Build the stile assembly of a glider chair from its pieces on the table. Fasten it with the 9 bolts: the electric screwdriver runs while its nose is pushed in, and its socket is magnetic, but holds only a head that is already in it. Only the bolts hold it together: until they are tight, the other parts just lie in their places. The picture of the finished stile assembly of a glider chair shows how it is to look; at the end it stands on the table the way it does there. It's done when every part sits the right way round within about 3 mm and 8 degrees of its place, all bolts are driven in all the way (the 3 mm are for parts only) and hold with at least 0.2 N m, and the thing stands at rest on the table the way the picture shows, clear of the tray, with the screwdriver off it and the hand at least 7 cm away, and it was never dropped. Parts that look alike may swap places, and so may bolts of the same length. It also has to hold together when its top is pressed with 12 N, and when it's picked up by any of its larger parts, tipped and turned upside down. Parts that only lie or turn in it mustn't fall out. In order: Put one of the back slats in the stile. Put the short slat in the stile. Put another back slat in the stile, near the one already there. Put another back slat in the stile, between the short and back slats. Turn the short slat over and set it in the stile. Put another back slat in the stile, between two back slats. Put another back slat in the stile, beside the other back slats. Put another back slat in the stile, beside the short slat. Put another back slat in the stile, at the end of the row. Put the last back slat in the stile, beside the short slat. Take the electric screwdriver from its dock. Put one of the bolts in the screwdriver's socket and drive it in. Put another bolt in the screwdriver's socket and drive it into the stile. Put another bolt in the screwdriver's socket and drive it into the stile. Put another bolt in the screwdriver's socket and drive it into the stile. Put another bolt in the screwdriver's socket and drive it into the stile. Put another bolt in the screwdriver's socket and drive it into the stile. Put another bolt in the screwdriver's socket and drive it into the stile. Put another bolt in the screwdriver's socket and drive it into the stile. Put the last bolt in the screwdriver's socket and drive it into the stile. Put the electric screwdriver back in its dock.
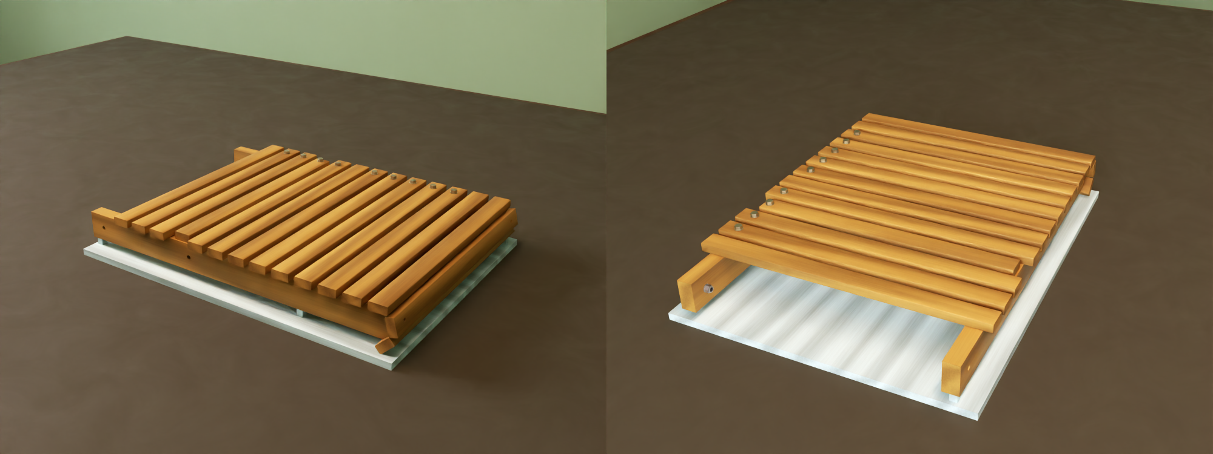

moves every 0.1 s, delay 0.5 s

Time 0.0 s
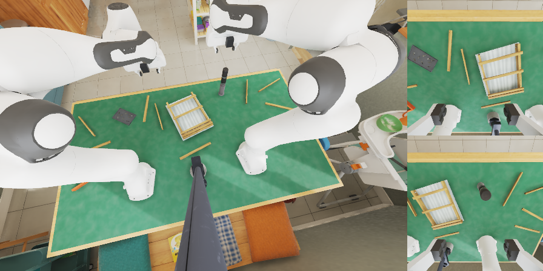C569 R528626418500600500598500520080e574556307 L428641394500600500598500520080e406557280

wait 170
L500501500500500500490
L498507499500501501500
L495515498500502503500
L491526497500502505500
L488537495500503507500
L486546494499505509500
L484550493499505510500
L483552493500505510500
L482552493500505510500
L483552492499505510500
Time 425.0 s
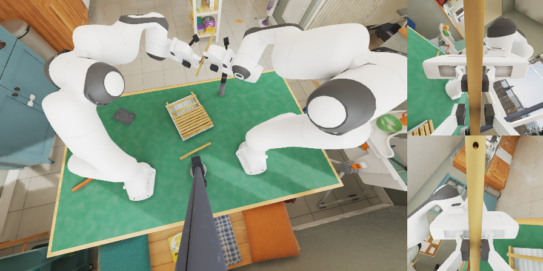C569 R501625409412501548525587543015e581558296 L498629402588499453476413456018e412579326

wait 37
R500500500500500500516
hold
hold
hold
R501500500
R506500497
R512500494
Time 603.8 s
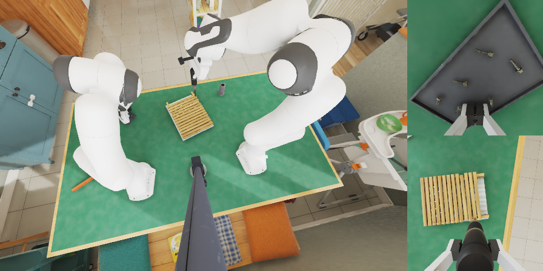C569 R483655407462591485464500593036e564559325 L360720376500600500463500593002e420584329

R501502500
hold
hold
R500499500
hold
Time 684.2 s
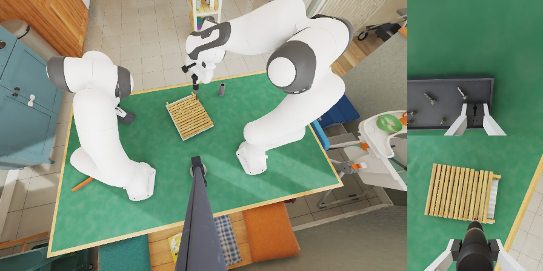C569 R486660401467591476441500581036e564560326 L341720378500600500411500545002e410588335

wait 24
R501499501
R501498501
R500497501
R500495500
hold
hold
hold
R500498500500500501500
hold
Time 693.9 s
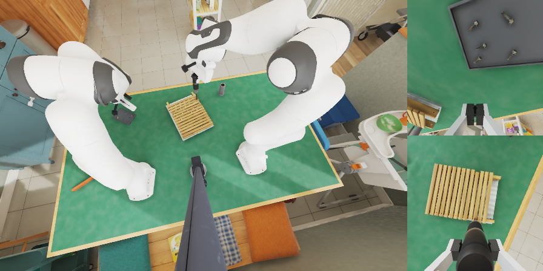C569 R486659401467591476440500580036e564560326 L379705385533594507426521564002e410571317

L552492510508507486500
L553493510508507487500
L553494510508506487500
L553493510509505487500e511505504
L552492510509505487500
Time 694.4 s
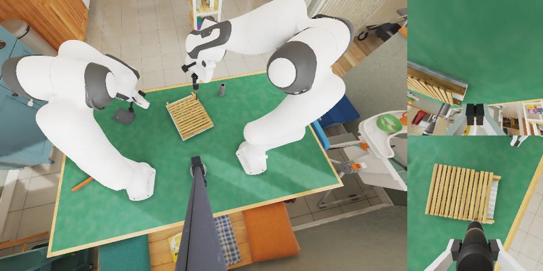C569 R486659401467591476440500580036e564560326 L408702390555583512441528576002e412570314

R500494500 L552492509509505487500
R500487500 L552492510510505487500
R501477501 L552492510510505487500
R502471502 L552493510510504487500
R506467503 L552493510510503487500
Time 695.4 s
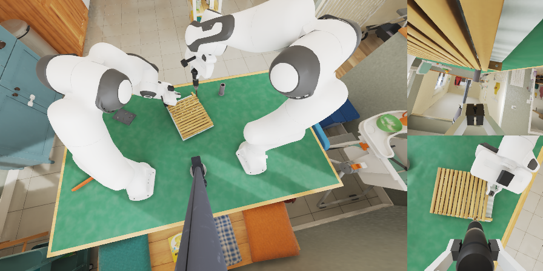C569 R487648402467591476440500580036e565558320 L465693401588544518471520594002e421576320

R522479506 L542494509509501489500
R516496505 L535495508508501491500e513515507
R508508503 L525496506506500494500
R503511502 L517498503504500496500
R501508500 L508500502
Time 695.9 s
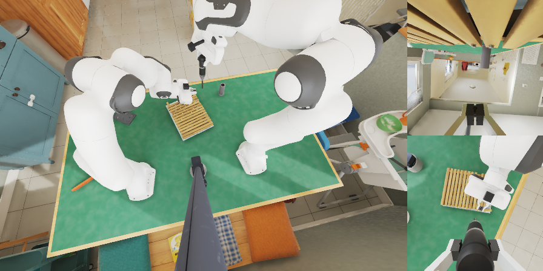C569 R499629405467591476440499580036e567557311 L492689406596520520478507597002e429583324

L503501500500500499500
L500499500
hold
hold
hold
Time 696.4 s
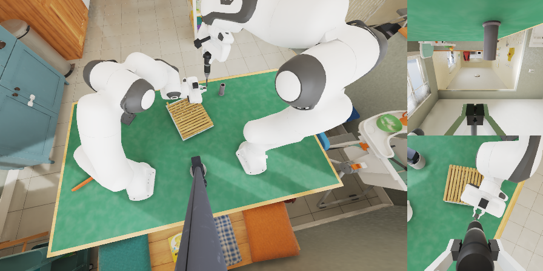C569 R504631407467591475440500580036e568557312 L505687408598508520480499598002e433589327

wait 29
R500499501
R500501501
R500504501
R499504501
R499503501
R500502500
R501503500
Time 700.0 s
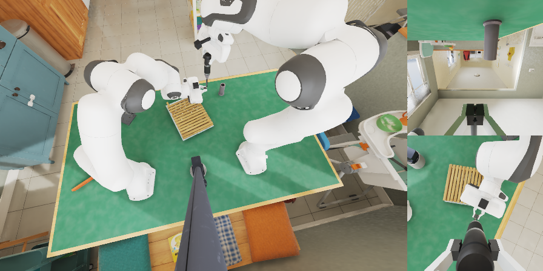C569 R504632407467591476440500580036e568557312 L505687408598508520480500598002e433588327

R500503500
R500503500
R500503500
R501503500 L500498501
R500504500
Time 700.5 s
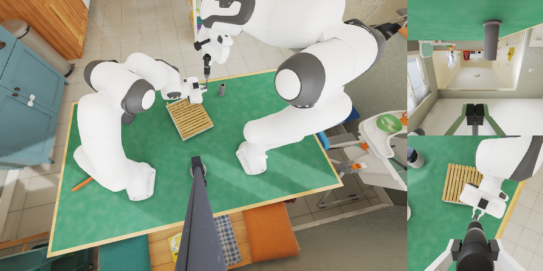C569 R503634407467591476440500580036e567557313 L505687408598508520480500598003e433589327

R500504500
hold
hold
hold
hold
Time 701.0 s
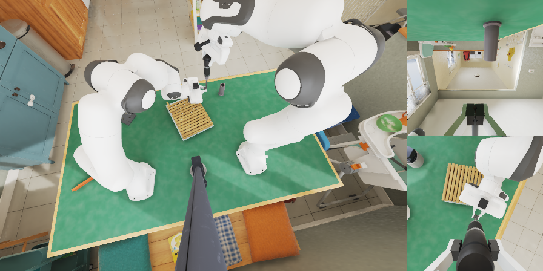C569 R503635407466591475440500580036e567557313 L505687408598508520480500598002e433589327

R500500499500503501500 L501498500501500499497
R500499500500500500500 L500500500500500500500
hold
hold
hold
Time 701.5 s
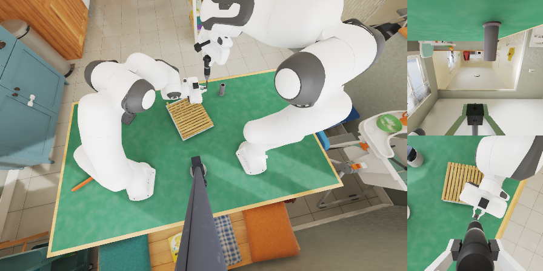C569 R503635407467591476440500580036e567557313 L504687408598508520480500598001e433589327

hold
R500500500
L500499500500500500514
R500498500 L500499500500500500510
R500496500
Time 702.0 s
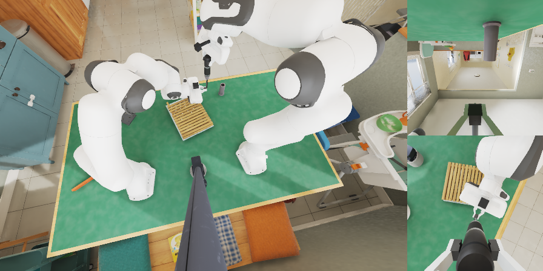C569 R503635407467591476440500580036e567557313 L504687408598508520480500598000e433589327

R500492501
R500488500
R500487500
R500488501
R500492500
hold
R500499500
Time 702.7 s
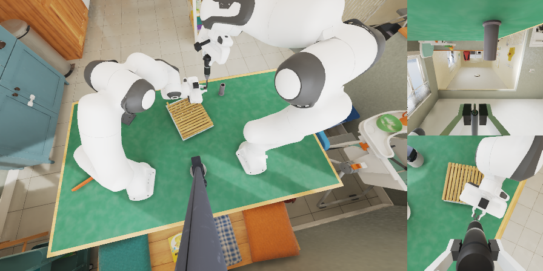C569 R503633407467591476440500580036e568557313 L505687408598508520480500598010e433589327

hold
hold
hold
hold
hold
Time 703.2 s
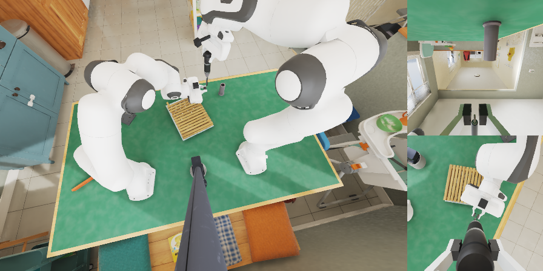C569 R503629407467591476440500580036e568557312 L505687408598508520480500598010e433589327

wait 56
L494500499
L487499497500500500506
R499498499500501500500 L479498496503501502500
R497497498500502500500 L477498494507502505500
R491504494500504500500 L476498493511503508500
R486516490500507500500 L477497492514504509500
R481526486500509500500 L477497493515504510500
R478530484500511500500 L477498492515504511500
R477529484500511500500 L477497493516504511500
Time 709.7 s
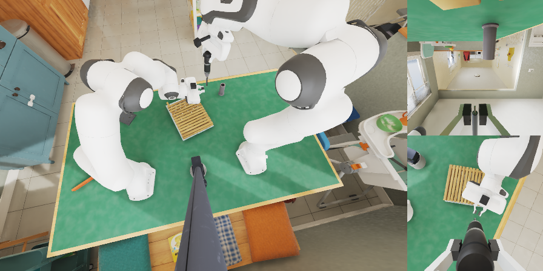C569 R503629407467591476441500581036e568557311 L498687407598510520481496598016e430586326

R480526486500510500500 L478498492515505511500
R486522490501507500500 L478498492515505511500
R492520493501504500500 L478498492515505510500
R496516497500502500500 L476498493515506510500e496490489
R499512499 L476499493514507511500
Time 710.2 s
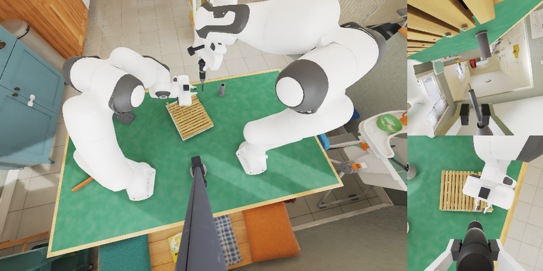C569 R494641401463591481454500589036e566557309 L485685403596522518490468594016e426579321

R500506500 L477499493514507511500
L477499493514507510500
L477500492514507510500
R500499500 L478500492513508511500
L478500493513509511500
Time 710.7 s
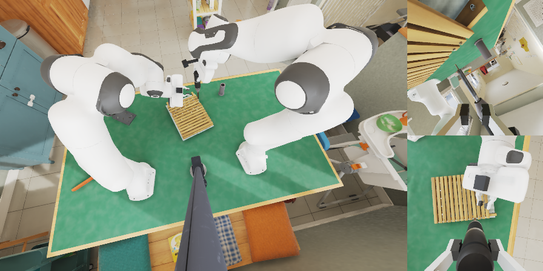C569 R489652397462591485463500593036e565557312 L473684399592535517507442581016e423573315

L478500493513509510500
L477501493513509510500
L477501492513509510500
L477501492512510510500
L477502492512510510500
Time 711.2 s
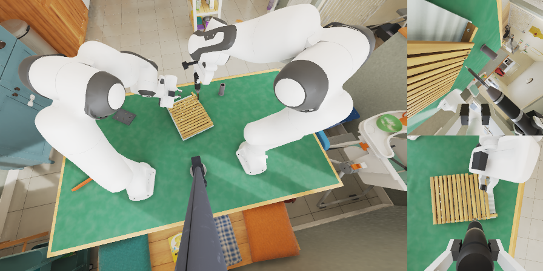C569 R489653397462591485463500593036e565557312 L461684395586548516530427561016e418568309

L476502493512511510500
L477502493511511510500
L477503493510511510500
L477503492510512510500
L476503492511512509500
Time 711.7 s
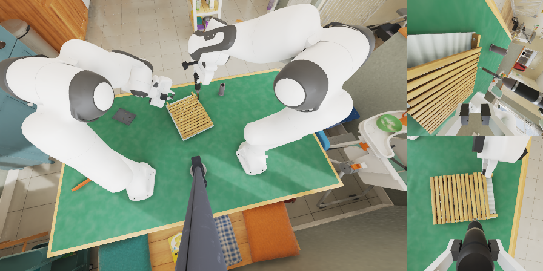C569 R489653397462591485463500593036e565557312 L448684390579560514553422534016e413565305

L477503493511512509500
L477504492510513510500
L477504492509513510500
L476504493509513509500
L477505492508514509500
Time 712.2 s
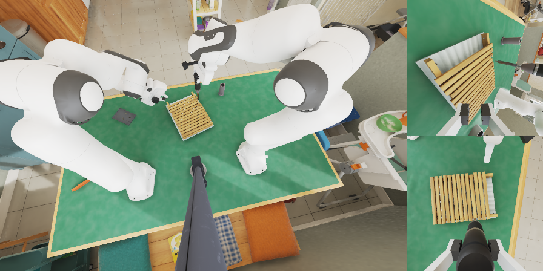C569 R489653397462591485463500593036e565557312 L436686386570570512570429505016e409563301

L477505492508514509500
L477505492508514509500
L476506493508514509500
L477506493507515509500
L477506492506515509500
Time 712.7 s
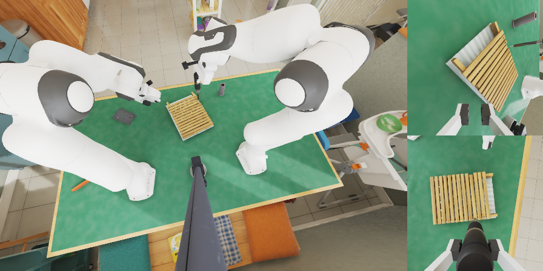C569 R489653397462591485463500593036e565557312 L423688382560579510579444474016e405561298

L476506492506515509500
L476506492506515509500
L477506492506515509500
L477507492505516509500
L477508492505516509500
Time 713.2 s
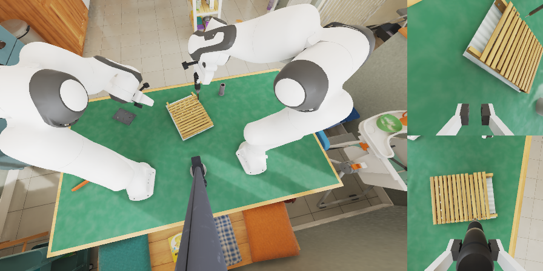C569 R489653397462591485463500593036e565557312 L411691378549587507575463445016e403561297

L477508492504516508500
L476508492504516508500
L476508492503516508500
L476509492503516508500
L477509493503517508500e505503508
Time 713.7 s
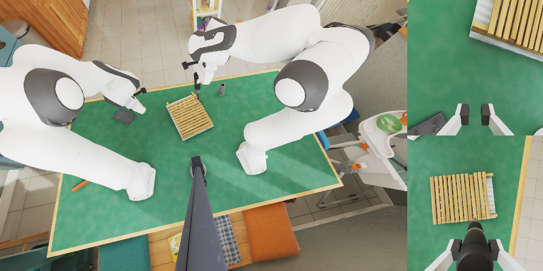C569 R489653397462591485463500593036e565557312 L398694374536593505559481422016e401561297

L477510493502517508500
L476510493501517509500
L476510492501516508500
L476510492501517508500
L477510492501517508500
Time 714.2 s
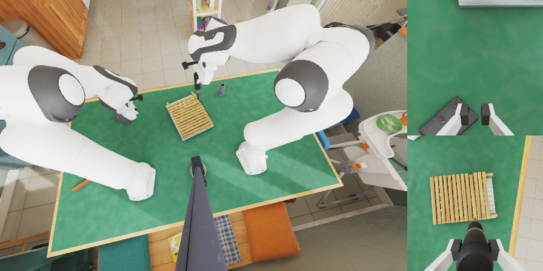C569 R489653397462591485463500593036e565557312 L385699369523597503534494406016e401561299

L478510492500515507500
L480510494500514506500
L484514496501511505500
L490518497501507504500
L495519498
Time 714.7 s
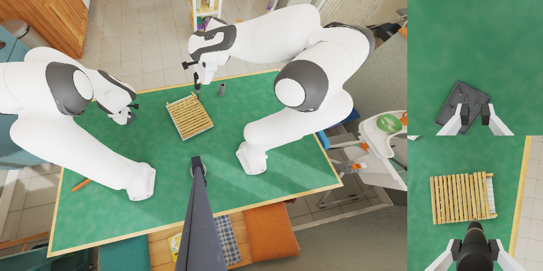C569 R489653397462591485463500593036e565557312 L372704366509600500502500400016e402564305

L498516499500501501500
L500510500
hold
hold
hold
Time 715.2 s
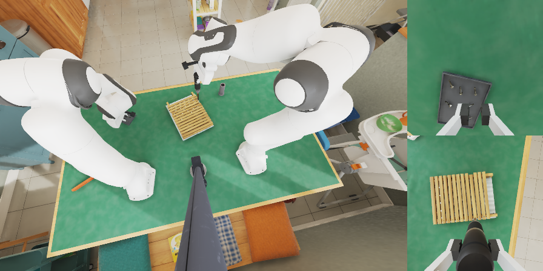C569 R489653397462591485463500593036e565557312 L364711363500600500481500402016e403569314

hold
hold
hold
hold
hold
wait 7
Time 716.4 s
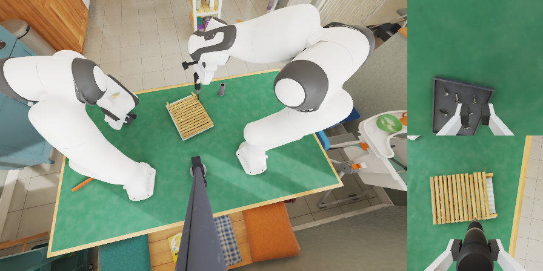C569 R489653397462591485463500593036e565557312 L364715363500600500481500402016e403570316

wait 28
L500500500500500500497
L500504500500500500509
L500509501
L500511500
L501510500500500500497
L500507501500501500496
L499504500
L500502500
L500502500
hold
hold
